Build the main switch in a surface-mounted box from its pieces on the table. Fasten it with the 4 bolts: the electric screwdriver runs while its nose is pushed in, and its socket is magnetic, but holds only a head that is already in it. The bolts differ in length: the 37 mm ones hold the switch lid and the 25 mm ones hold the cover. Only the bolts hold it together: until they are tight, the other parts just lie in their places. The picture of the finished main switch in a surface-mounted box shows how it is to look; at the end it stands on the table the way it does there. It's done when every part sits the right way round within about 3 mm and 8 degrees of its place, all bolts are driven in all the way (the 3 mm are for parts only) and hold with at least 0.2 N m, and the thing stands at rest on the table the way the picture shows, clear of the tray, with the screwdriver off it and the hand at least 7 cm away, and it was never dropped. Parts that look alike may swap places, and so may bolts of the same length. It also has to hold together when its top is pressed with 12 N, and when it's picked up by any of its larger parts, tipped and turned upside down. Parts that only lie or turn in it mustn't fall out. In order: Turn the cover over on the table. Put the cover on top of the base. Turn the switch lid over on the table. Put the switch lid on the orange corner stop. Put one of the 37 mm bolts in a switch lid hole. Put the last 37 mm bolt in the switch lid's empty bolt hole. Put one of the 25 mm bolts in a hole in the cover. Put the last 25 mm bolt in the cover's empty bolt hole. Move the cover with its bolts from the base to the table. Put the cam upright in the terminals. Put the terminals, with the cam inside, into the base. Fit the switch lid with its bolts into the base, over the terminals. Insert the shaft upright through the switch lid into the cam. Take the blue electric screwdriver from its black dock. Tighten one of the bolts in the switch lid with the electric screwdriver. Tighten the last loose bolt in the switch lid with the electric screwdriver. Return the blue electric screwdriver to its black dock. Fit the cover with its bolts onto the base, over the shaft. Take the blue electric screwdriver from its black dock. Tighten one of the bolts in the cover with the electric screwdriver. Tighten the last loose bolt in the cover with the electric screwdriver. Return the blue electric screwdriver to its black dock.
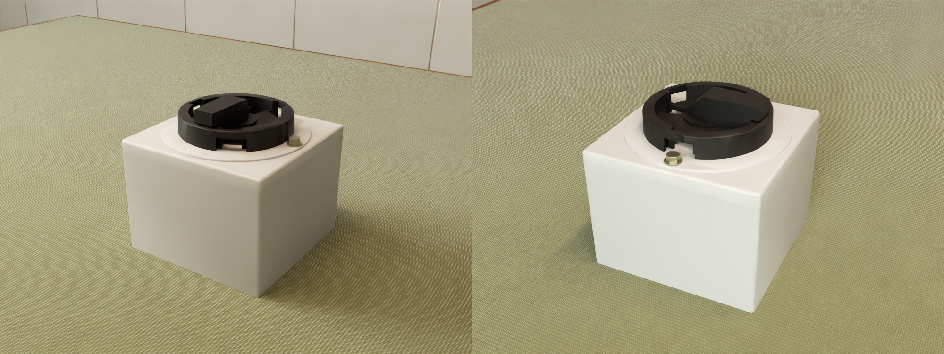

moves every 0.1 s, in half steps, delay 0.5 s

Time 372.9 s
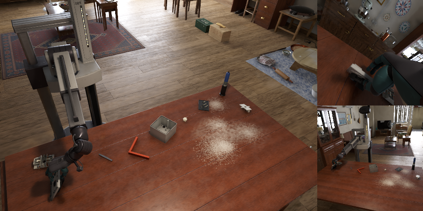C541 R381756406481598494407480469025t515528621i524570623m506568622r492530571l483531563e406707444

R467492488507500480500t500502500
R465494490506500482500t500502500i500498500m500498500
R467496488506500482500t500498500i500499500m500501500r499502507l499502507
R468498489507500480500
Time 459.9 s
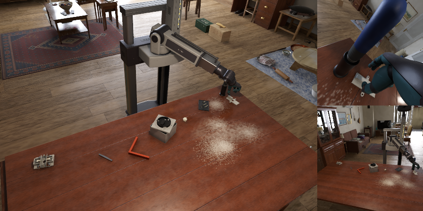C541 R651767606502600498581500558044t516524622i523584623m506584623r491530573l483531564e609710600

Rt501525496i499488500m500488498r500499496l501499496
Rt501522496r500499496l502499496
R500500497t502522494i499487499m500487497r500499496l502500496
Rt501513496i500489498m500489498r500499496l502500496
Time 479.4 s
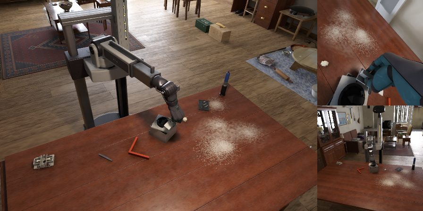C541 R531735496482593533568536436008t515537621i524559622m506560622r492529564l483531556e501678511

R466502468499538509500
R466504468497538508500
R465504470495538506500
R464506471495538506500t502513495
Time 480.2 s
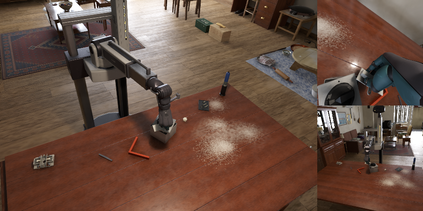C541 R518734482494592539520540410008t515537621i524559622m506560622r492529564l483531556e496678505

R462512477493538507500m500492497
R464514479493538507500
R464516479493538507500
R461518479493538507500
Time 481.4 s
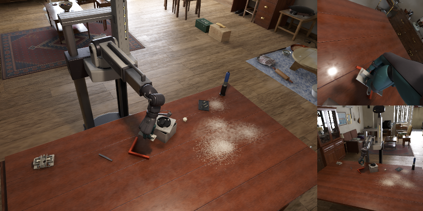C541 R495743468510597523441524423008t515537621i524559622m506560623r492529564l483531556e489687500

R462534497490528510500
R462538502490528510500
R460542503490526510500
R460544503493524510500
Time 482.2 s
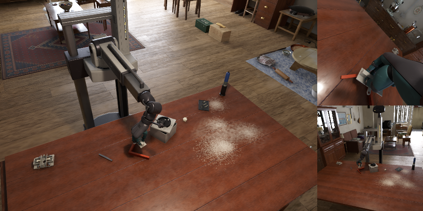C541 R480756465505600506414507450008t515537621i524559622m506560623r492529564l483531556e486699500

hold
R500500500
Rm500492497
hold
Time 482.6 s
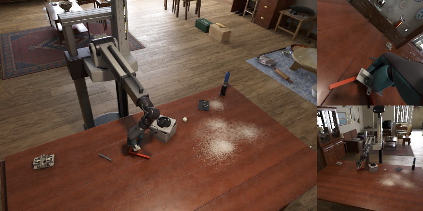C541 R474762466501600501408501461008t515537621i524559622m506560623r492529564l483531556e484706500

hold
hold
Ri499494499
hold
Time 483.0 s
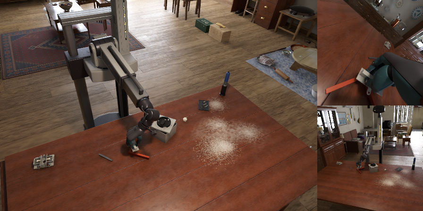C541 R474763466500600500407500462008t515537621i524559622m506560623r492529564l483531556e485707500

hold
hold
hold
hold
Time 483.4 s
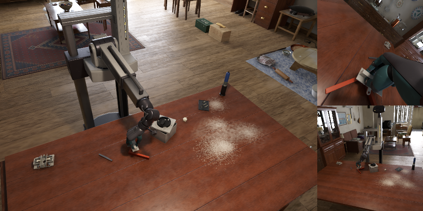C541 R474763466500600500407500462008t515537621i524559622m507560623r492529564l483531556e485707500

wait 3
R498506499
R498514499503500500500
R498522499m499492496
R496528499504502501500
R496528499504502501500
R498524499
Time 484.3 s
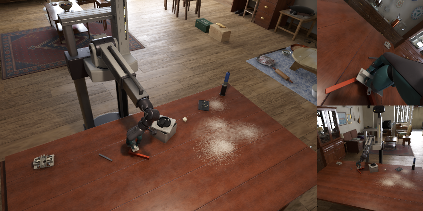C541 R474763466500600501407500462008t515536621i524559622m507559623r492529564l483531556e485707500

R498514499
hold
hold
hold
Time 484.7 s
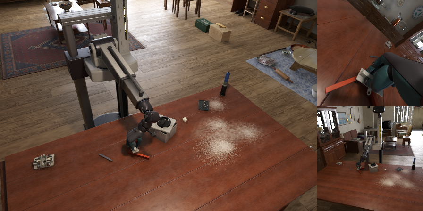C541 R473768466499600503407500463008t515536622i524559622m506559622r492529564l483531556e485712498

hold
hold
hold
hold
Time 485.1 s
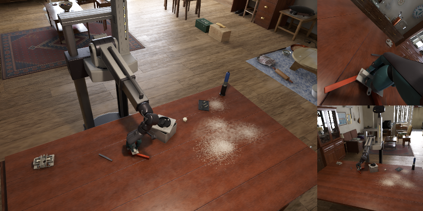C541 R473770466499600504407501463008t515536622i524559622m506559622r492529564l483531556e484713498

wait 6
R498502499
R498504499
R498506499
R501506498498500499500
R501506498497500500500
R500506500
R498506499
R498506499498500499500
hold
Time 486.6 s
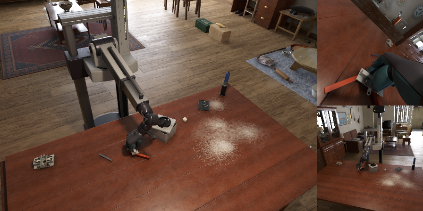C541 R473771466499600503407501463008t515536622i524559622m506559622r492529564l483531556e484714498

hold
Ri499495499
hold
hold
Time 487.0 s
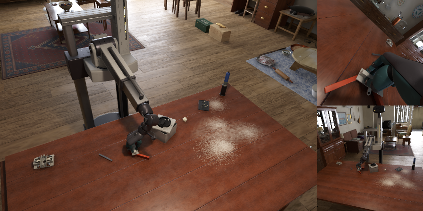C541 R473772466499600502407500463008t515536622i524559622m506559622r492529564l483531556e484715499

hold
Rt501507497i499497499m500496498r500500499
Rt500499500i501500500m500499500r500500499
Ri500501500m500501500r499500500
Rr499500500
Rt500500499i500501500m500501500r500500499
Rt500499500i500502500m500502500r500500499
Rt500495500i500506501m500505500r500500501l500500501
Rt500493500i500507500m500507500r499501507l500500502
Rt500494500i500506500m500505500r499501506l499500507
Ri500503500l499501510
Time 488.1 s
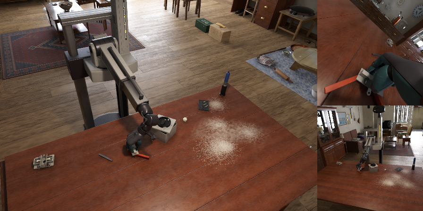C541 R473772466500600501407500463011t515534622i524560622m506561623r492529564l483531556e484715499

Rr500502508
Rr500501503l500501503
Rr500501503l500501502
Rr500501503l500501505
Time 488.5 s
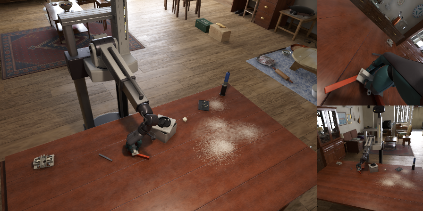C541 R473773466500600501407500463023t515528621i524567623m506567623r492529569l483531559e484715499

Rl500500505
Rl500500502
Rl500500501
hold
hold
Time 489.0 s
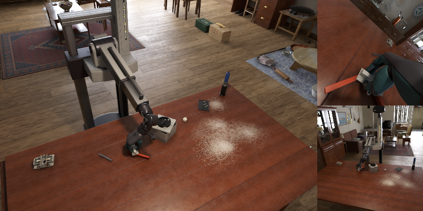C541 R473773466500600501407500463025t515527621i524568623m506567623r492531575l482532566e484715499

hold
Rl501500501
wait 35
R498498499
R498486499
R500472500
R498452503
R493436513
R483428530
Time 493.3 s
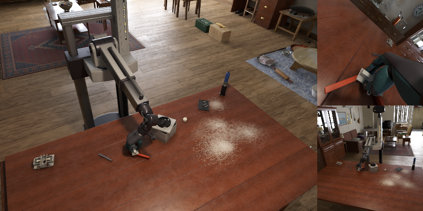C541 R473772466500600501407500463025t515527622i524568623m506567623r492532578l482532571e484715499

R476426544
R472430549
R474440543
R482458529
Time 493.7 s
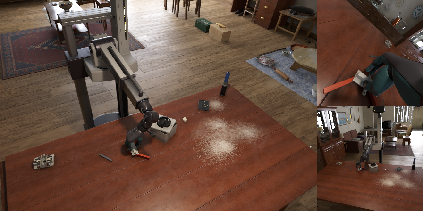C541 R472761468500600501407500463025t515527622i524568623m506567623r492532578l482532571e483707501

R488476516
R495490506
hold
hold
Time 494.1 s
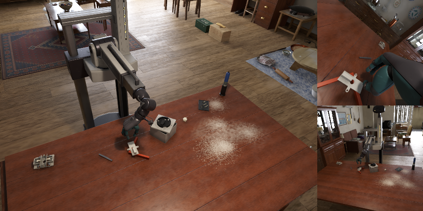C541 R467748477500600501407500463025t515527622i524568623m506567623r492532578l482532571e478695511

hold
hold
hold
B498505500
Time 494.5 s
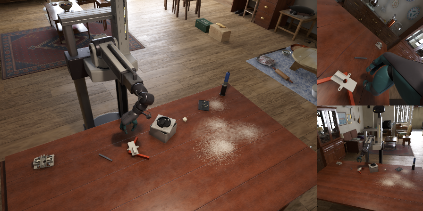C541 R466745480500600501407500463025t515527622i524568623m506567623r492532578l482532571e476692513

B495514500
B491524500
B487532500
B484539500
B483545500
B482548500
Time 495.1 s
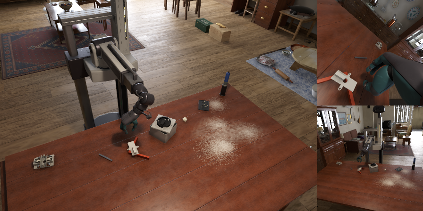C541 R468745482500600502407500463025t515527622i524568623m506567623r492532578l482532571e478692515

B480551500
B480552500
B481550500
B482546500
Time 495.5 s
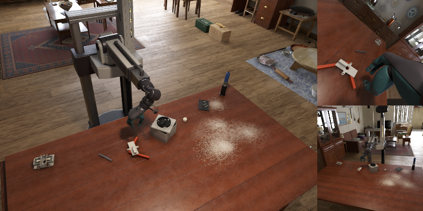C541 R478745494500600501407500463025t515527622i524568623m506567623r492532578l482532571e489692528

B484541500
B487535500
B490526500
B493517500
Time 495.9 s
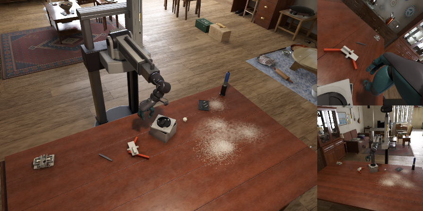C541 R495745514499600501407500463025t515527622i524568623m506567623r492532578l482532571e503692545

hold
hold
hold
hold
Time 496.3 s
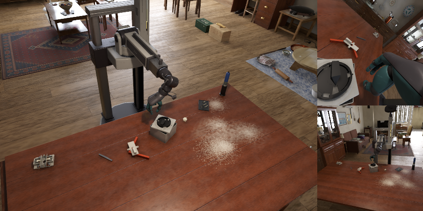C541 R503745524499600501407500463025t515527622i524568623m506567623r492532578l482532571e513692557

hold
hold
hold
hold
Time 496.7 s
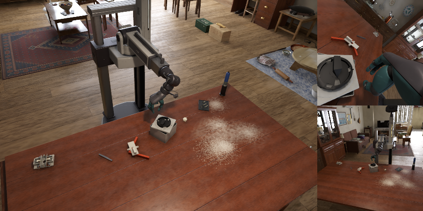C541 R504745525500600501407500463025t515527622i524568623m506567623r492532578l482532571e515692559

hold
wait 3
Rt500498501i499504500m500499499
Rt500488502i498514500m499489494
Rt500478502i497526498m498480483
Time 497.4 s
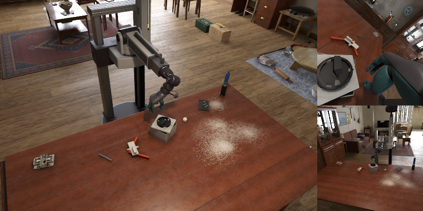C541 R504745526500600501407500463025t515527622i524568623m506567623r492532578l482532571e515692559

Rt500469500i495530496m499475473
Ri495523495m502479472
Rt500483498i495512497m502489484
Rm500495492
Rm500499495
Ri499500500m500499496
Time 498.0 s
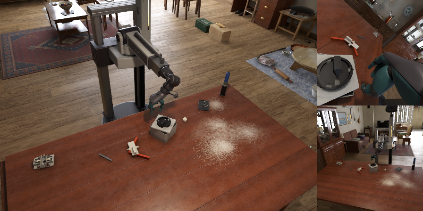C541 R504745526500600501407500463047t515507624i521592622m504548607r492532578l482532571e515692559

Rt500499500
hold
hold
hold
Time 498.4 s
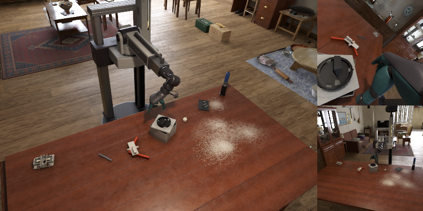C541 R504745526500600501407500463064t515491622i516603619m506537588r492532578l482532571e515692559

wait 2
R504500501500498500500t500503500i500498501
R513498507500492500500t500506501i500495501m500500499r500499499l500500499
R523496512500488497500t500514502i500488503m500499496r500499496l501500497
R533494519500482497500t501525502i501478504m500498496l501499496
R540492524500478497500t501525499i501477503m500498496r500499496l502499496
R543494526500476497500m500498496r500499496l502499496
R546496526500476497500t500513497i500487500m500498496r500499496l502500496
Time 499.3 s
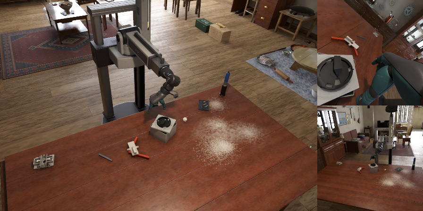C541 R505745526499600501407500462063t515491622i516602619m506536587r492532578l482532571e515692560

R547498527500474497500t499486499i498513499m500501503r499501504l500501502
R549502528500472497500t499485498i498513495m500503506l499502507
R551504532501470496500t500489494i499511494
R557506534501468496500t500503500i500497500m500501501r501500500l500501503
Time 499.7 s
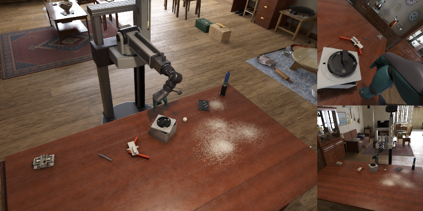C541 R512744531501600501414501450026t516516623i516579623m506534583r492531574l483531566e519690568

R560508536501468496500t501517499i502483500m500499496r500499496l501499497
R560510536501466496500t501517500i502482500m500498496
R560510536502466494500t502523494i503476494m500498496r500499496l501499496
R560512536502466494500t501510497i501489497m500498496r500499496l502500496
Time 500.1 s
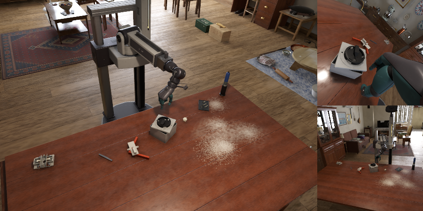C541 R522744537502600500425502434036t515509621i515586621m506535585r491531577l483532568e523690577

R560514536502466494500t501509497i501491497m500499496r500499496l502500496
R562514537501464496500t500498501i500503501m500499496r500499496l501500496
R563516536501464496500t499476502i498525502m500501503r500501503l500500503
R563518536504464495500t500493489i497526498m500503509r500502506l498501509
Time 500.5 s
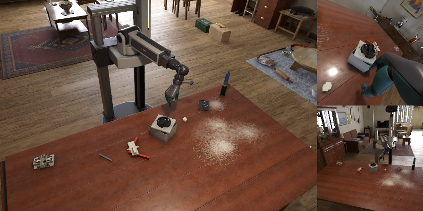C541 R537746546505600502446504416009t516527619i517567619m506534582r491531575l483531566e527691586

R563520536504464495500t501496487i498516492
R565522537504464495500t500497489i500500486
R566524538504464495500t499495496i501492489l500501502
R568524539504462495500t500499498i502491494
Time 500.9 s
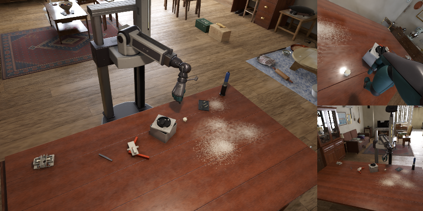C541 R549748554506600503466505406000t517533617i518562618m506533578r492529571l484531562e532693594

R570526540504460495500t501506498i502490498
R570530540504462495500t501510498i501490499
R571536542505462496500t500508499i500494499
R569538538505462496500t500504498i500495498m500499498r500499498l501500499
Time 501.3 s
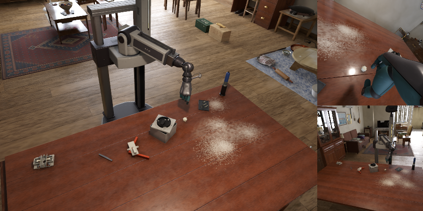C541 R564753563507599508495508400022t517520606i516579607m506536587r492532578l482532570e537697600

R566540535505462496500t501508496i502490495m500498496r500499496l501499497
R557538531505468496500t502514493i503484491m500498496l502499496
R542528523505478496500t502514494i503485492m500498496r500499496l502499496
R525518510502486497500t501511497i502490497m500498496r500499496l502500496
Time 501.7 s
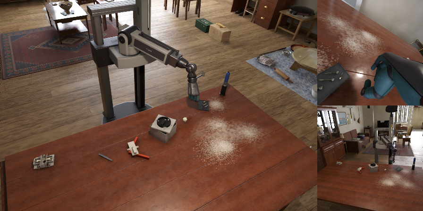C541 R579760573506599512523510403008t517528604i518568605m506536587r492532578l482532570e544702604

R510508503t499491506i498510508m500501503r499501503l499502504
Ri498510507m500503505r499501503l499502505
Rl499502504
Rr500500501l500501502
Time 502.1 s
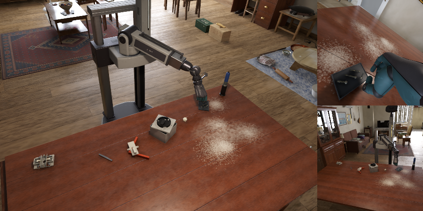C541 R591767580505599516544512411000t519541598i520553597m507534583r492531575l483531566e551708605

hold
Rl500500501
hold
Rl500500501
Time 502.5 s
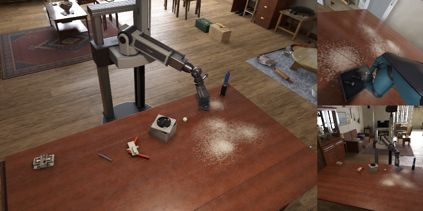C541 R593768581505599516547512413000t518534603i519561604m507535585r491531577l482532569e552709605

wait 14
R500506500500496500500
R503514502500490500500t500501500i500499500
R510528507502482501500
R513542509503474500500t500504498i500496498m500500499r500499498l501500500
R511542508501476498500t500508496i501492496m500498496r500499496l501499497
R506536505500484500500t501510495i502491495l502499496
